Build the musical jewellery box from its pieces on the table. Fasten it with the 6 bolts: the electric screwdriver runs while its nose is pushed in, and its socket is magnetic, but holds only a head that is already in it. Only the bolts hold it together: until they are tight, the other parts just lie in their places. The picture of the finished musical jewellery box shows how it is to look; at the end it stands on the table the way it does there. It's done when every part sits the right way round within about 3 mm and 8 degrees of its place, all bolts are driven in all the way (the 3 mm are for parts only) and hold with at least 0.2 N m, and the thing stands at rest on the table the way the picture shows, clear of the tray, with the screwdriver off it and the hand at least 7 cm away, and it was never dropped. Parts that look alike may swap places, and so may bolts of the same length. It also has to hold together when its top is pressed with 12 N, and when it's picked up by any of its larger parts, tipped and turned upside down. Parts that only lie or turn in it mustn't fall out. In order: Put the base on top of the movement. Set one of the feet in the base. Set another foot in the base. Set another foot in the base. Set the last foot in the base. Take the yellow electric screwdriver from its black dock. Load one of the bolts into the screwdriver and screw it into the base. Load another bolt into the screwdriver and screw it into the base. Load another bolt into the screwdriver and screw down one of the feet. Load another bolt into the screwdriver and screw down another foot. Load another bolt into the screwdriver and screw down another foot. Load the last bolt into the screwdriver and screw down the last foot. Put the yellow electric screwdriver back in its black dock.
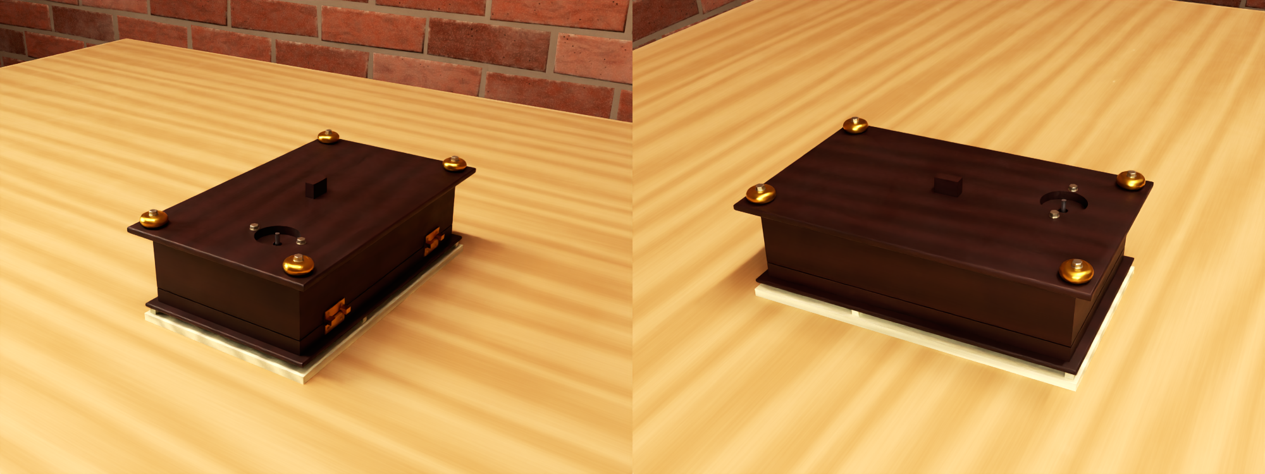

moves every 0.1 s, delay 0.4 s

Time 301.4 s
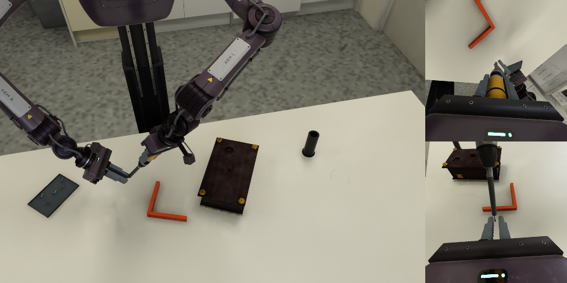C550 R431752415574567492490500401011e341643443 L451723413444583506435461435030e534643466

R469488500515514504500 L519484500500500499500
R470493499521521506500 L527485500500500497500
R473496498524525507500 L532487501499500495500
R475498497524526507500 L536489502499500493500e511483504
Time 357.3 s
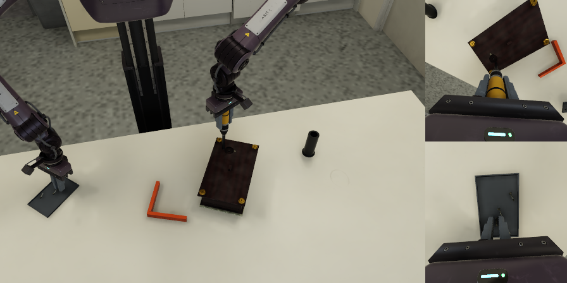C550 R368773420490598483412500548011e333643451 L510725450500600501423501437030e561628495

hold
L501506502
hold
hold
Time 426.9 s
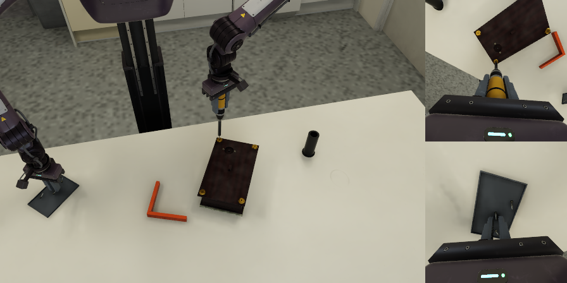C550 R364773420500600501402500520011e334641449 L507717460499600500422499437030e563618498

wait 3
L500501501
L501502501
L501501502
L500501502
hold
L500500500
hold
L501499500
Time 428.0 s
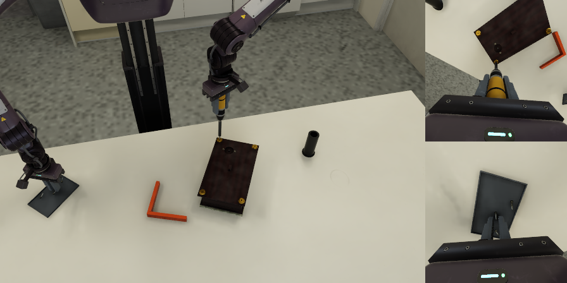C550 R364773420500600501402500520011e334641449 L507718460499600500422499437030e563618498

L501499502
L501499503
L499499503
L498499502
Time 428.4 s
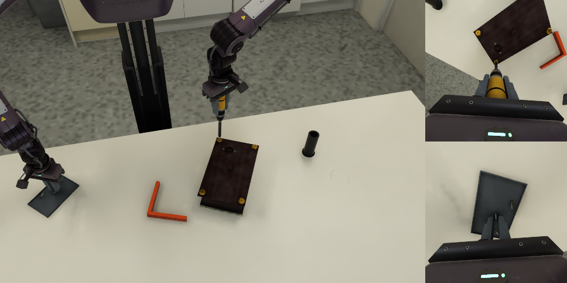C550 R364773420500600501402500520011e334641449 L507718460499600500422499437030e563619498

L498499500
L499499499
hold
L501499502
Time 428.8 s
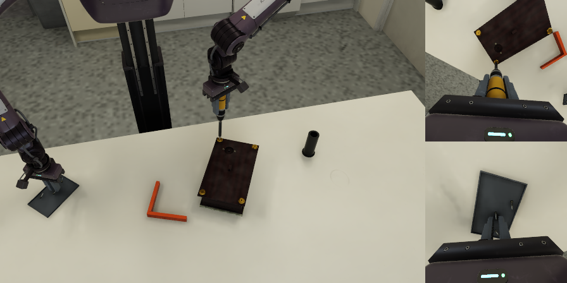C550 R364773420500600501402500520011e334641449 L507719460499600500422499437030e563619498

L502499502
L501500502
L500501501
hold
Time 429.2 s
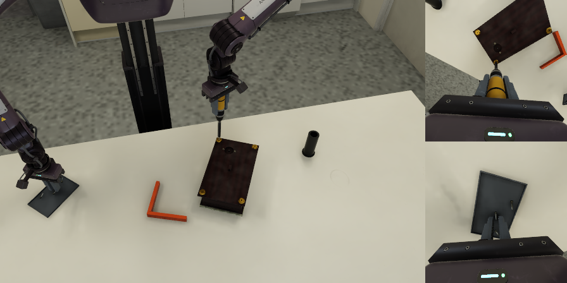C550 R364773420500600501402500520011e334641449 L507719460499600500422499437030e563619497

L500501501
L500501501
L500501501
L500501501
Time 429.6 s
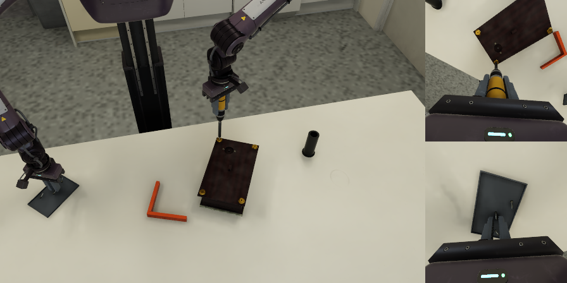C550 R364773420500600501402500520011e334641449 L507719460499600500422499437030e563619498

L500501501
L500501501
hold
hold
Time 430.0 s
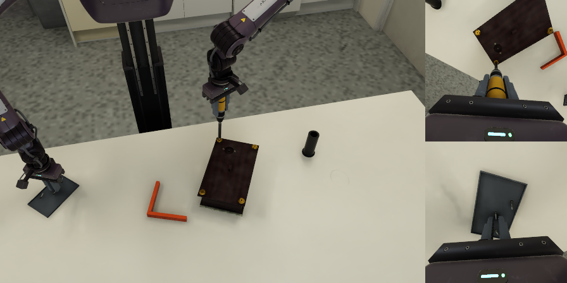C550 R364773420500600501402500520011e334641449 L507720460500600500422499437030e563620497

L500499501
hold
hold
hold
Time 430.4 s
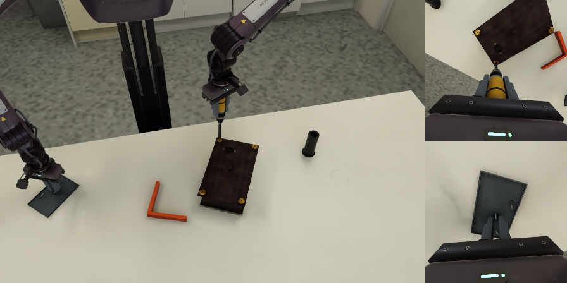C550 R364773420500600501402500520011e334641449 L507721460499600500422499437030e563620497

hold
hold
hold
hold
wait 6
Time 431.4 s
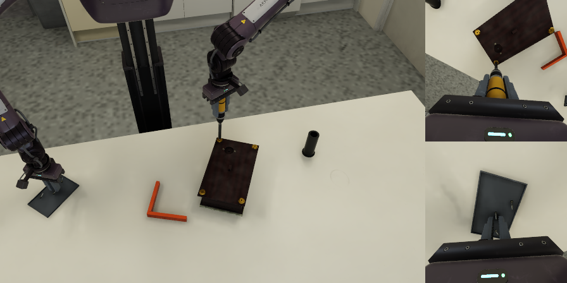C550 R364773420500600501402500520011e334641449 L507721460500600500422499437030e563620497

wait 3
L500499502
hold
L500499503
L499499503
L498499502
L498499500
L499499499
L500499499
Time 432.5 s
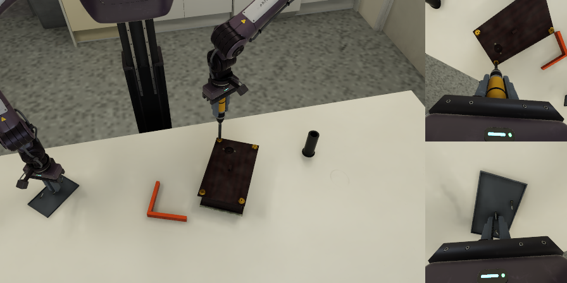C550 R364773420500600501402500520011e334641449 L507721460500600499422499437030e563620498

L501499500
L502499501
L502499502
hold
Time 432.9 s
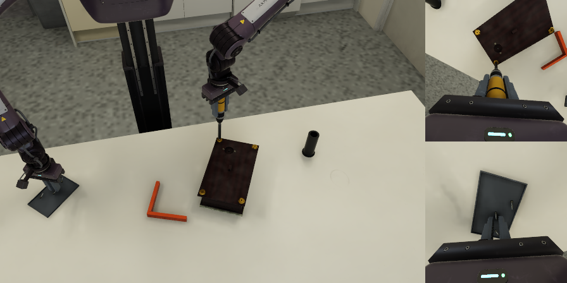C550 R364773420500600501402500520011e334641449 L507721460500600500422500437030e563620496

L499499503
L499499502500500499500
L498499501
L499499500
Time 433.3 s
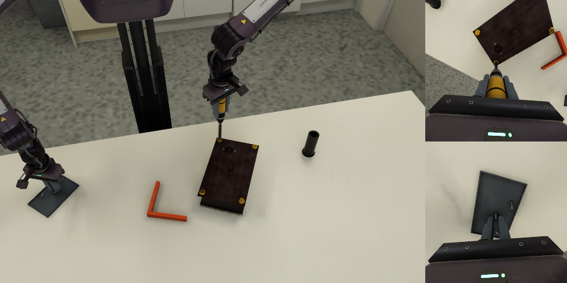C550 R364773420500600501402500520011e334641449 L507721460499600500422499437030e563620498

L500499500
hold
hold
L501499501
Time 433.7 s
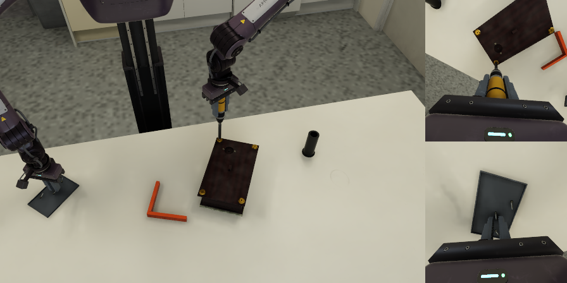C550 R364773420500600501402500520011e334641449 L507721460500600500422500437030e563620496

hold
hold
L500499501
hold
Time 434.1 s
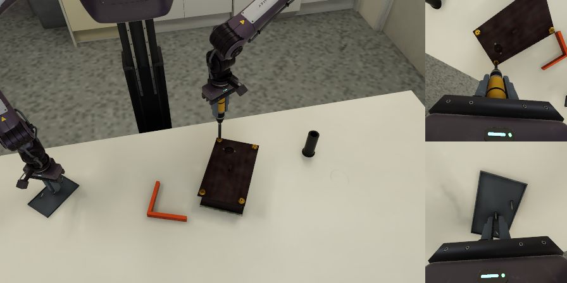C550 R364773420500600501402500520011e334641449 L507721460500600500422500437030e563620497

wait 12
L499499502
hold
L500500503
L501500502
L502500501
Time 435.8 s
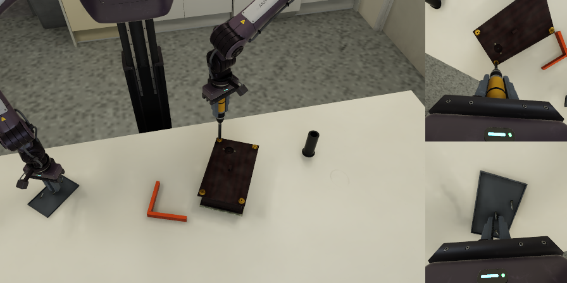C550 R364773420500600501402500520011e334641449 L507721460500600500423500437030e563620497

L501500499
L500500499
L499500500
L498500501
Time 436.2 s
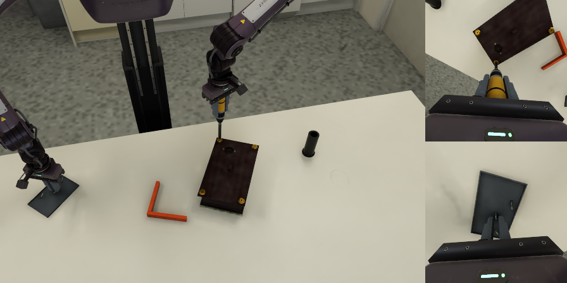C550 R364773420500600501402500520011e334641449 L507721460500600499422499437030e563620497

hold
L499499502
L500500503
L501500503
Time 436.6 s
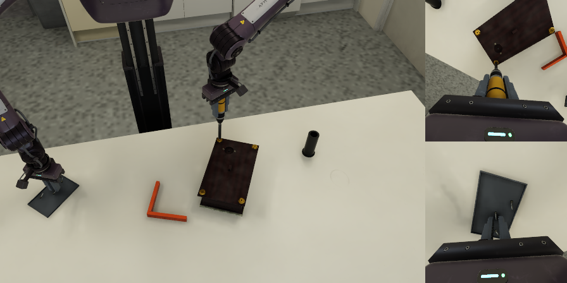C550 R364773420500600501402500520011e334641449 L507721460500600500423500437030e563620496

L502500502
L501499500
hold
L500499500
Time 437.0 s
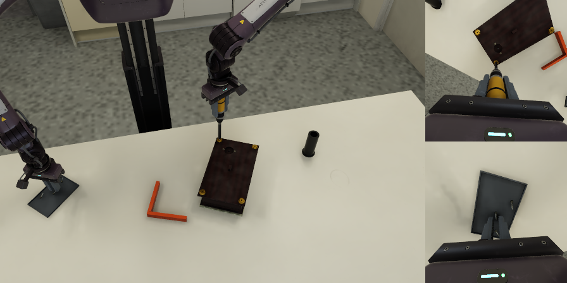C550 R364773420500600501402500520011e334641449 L507721460500600499422500437030e563620497

hold
hold
hold
hold
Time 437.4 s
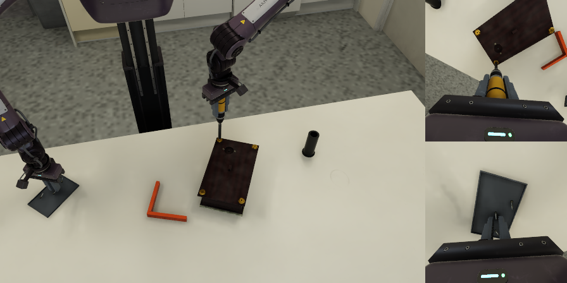C550 R364773420500600501402500520011e334641449 L507721460500600500422500437030e563620497

L500499501
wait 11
L500500501
L500502501
L500504501
L500504501
L500504501
L500504501
hold
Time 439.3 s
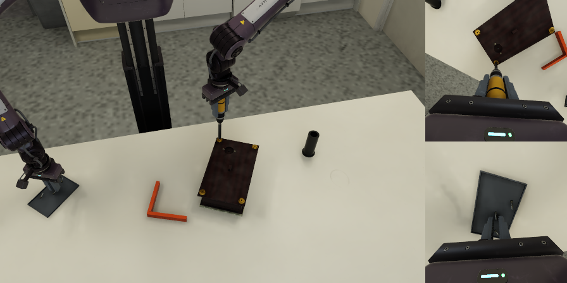C550 R364773420500600501402500520011e334641449 L507722460500600500422500437030e563620496

L500504501
hold
hold
hold
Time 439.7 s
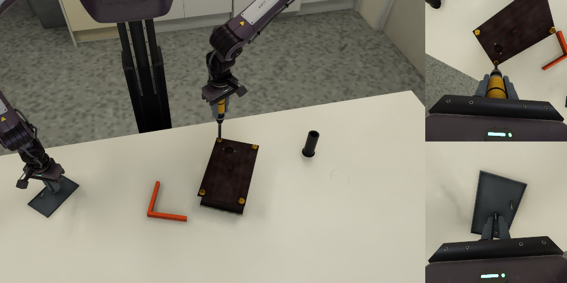C550 R364773420500600501402500520011e334641449 L507722460500600500422500437030e563621496

hold
hold
Le501518509
L500504502
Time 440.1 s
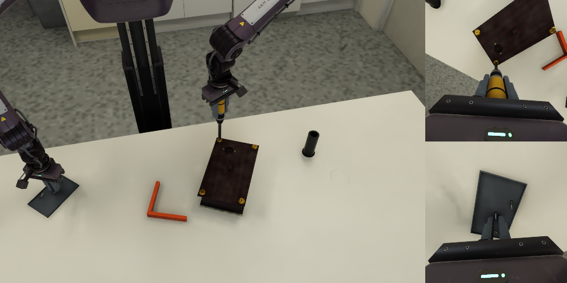C550 R364773420500600501402500520011e334641449 L507722460500600500422500437030e562621496

hold
hold
L500504501
hold
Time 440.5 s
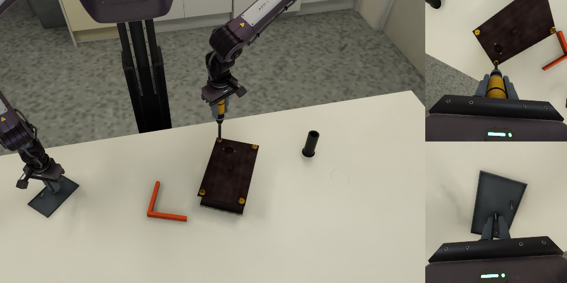C550 R364773420500600501402500520011e334641449 L507722460501600500422500437030e563625498

L500504501
L500505501
hold
hold
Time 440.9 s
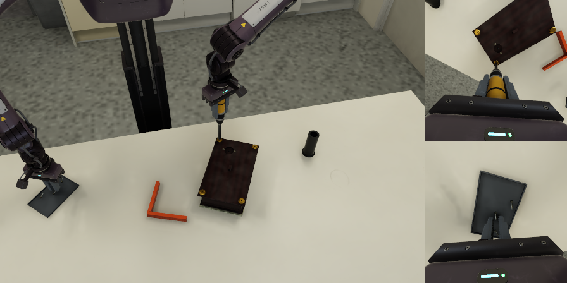C550 R364773420500600501402500520011e334641449 L507723460500600500422500437030e563625498

hold
hold
hold
hold
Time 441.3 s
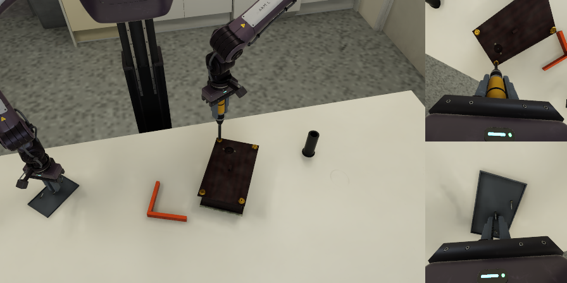C550 R364773420500600501402500520011e334641449 L507723460501600500422501437030e563625498

L500505502
hold
hold
R500501500
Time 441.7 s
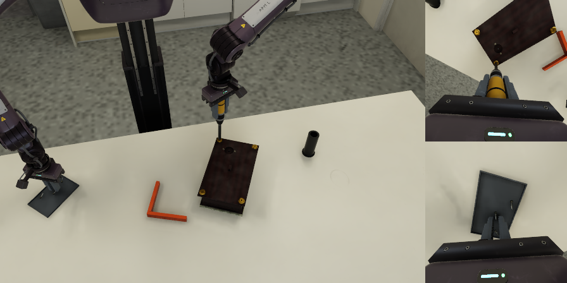C550 R364773420500600501402500520011e334641449 L507723460500600500422501437030e563625498

R500504500500499500500
R501505500
R501504500 L500505501
R500503500
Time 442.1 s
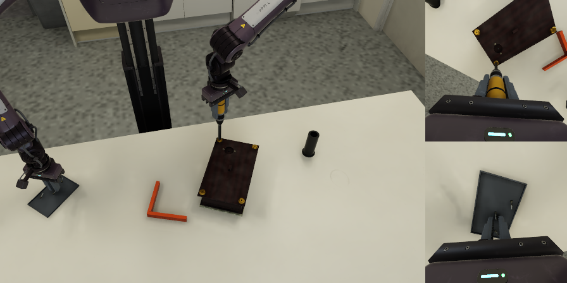C550 R364774420500600501402500520011e334641449 L507723460501600500422500437030e563625498

R500503501
R500502501
R500501501500500500489
hold
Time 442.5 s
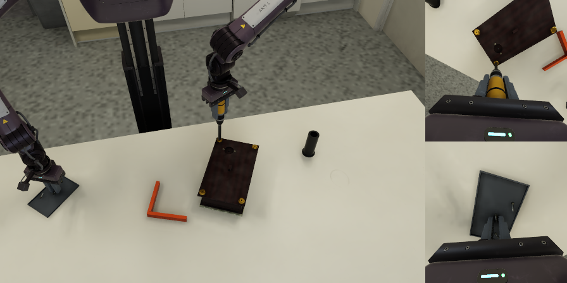C550 R364776419500600501402500519011e336643449 L507723460501600500422501437030e563625498

L500505501
hold
hold
hold
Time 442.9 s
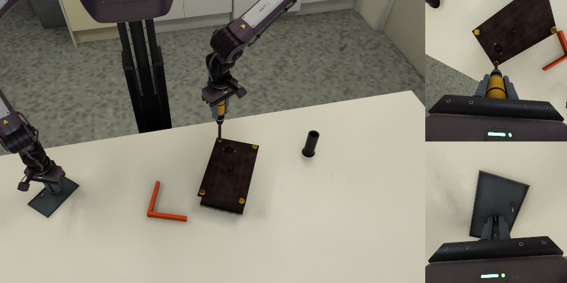C550 R364776419500600501402500519011e336643449 L507723460500600500422500437030e563625498

hold
hold
L500505501
hold
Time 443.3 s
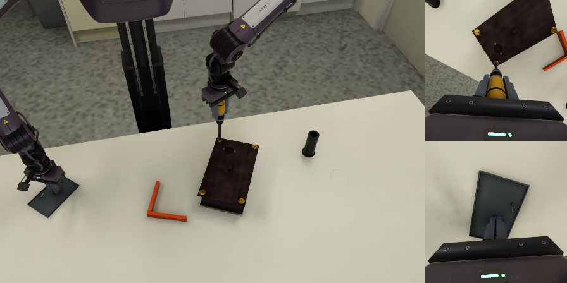C550 R364776419500600501402500519002e336643449 L507724460500600500422500437030e563625498

hold
hold
hold
hold
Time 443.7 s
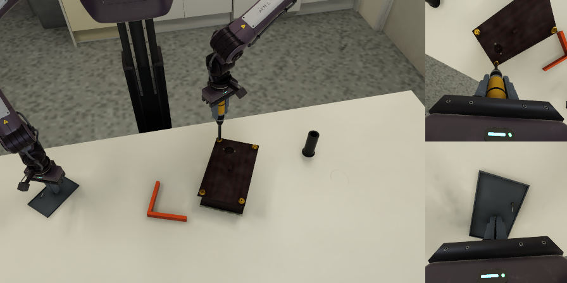C550 R364776419500600501402500519002e336643449 L507724460500600500422500437030e563625498

hold
hold
hold
hold
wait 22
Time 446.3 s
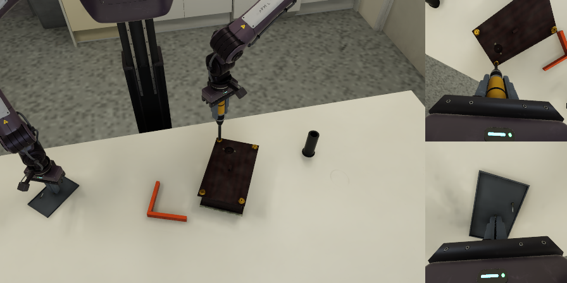C550 R364776419500600501402500519002e336643449 L507724460500600500422500437030e563625498

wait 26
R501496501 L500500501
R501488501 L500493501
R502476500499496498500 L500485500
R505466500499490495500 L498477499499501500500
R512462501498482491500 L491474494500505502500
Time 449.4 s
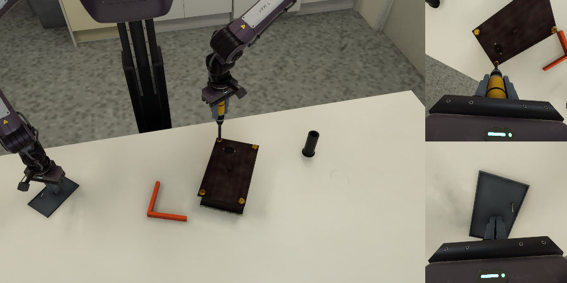C550 R364776419500600501402500519002e335643449 L507724460500600500422500437030e563625498

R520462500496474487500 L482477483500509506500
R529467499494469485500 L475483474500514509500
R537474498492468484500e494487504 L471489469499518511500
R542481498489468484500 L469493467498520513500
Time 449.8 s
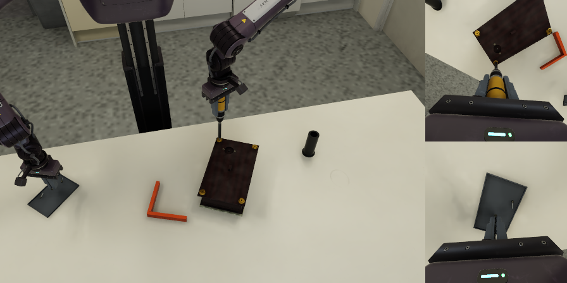C550 R366764419505600500400505508003e327634453 L506716459500600500421500438030e563623498

R544486498487469484500 L469495467497521513500
R545490500486470485500 L468497469496521513500
R547493500484471485500 L467498469494520514500
R547496500481472485500 L467499469493519514500e484504478
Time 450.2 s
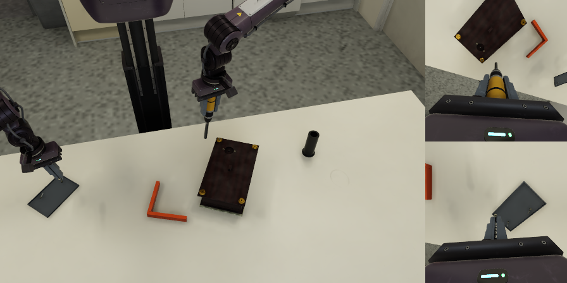C550 R380751418529596497412525460002e323628456 L494710447485599501410487458030e559622489

R547497499479473485500 L467500469493519514500
R547500498478474486500 L467502469492519514500
R546503499478477487500 L467505470491518514500
R542507499483484490500 L469508474492514512500
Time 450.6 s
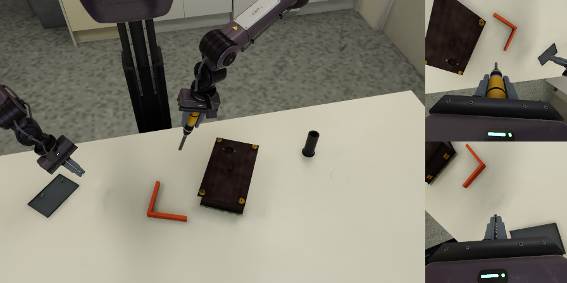C550 R400747417552585495447527420002e326631453 L480709432465594503407466490030e553624479

R534511499491491494500 L471512481494510508500
R525511499496496498500 L477514489496506504500
R517508500 L485513497498502502500
R509504500 L493508502
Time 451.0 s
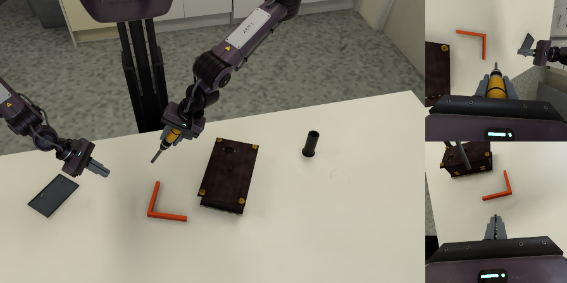C550 R421748416571570493484505401002e335639448 L465711417447585505417448521030e543628470

R504502501 L498502503
hold
hold
hold
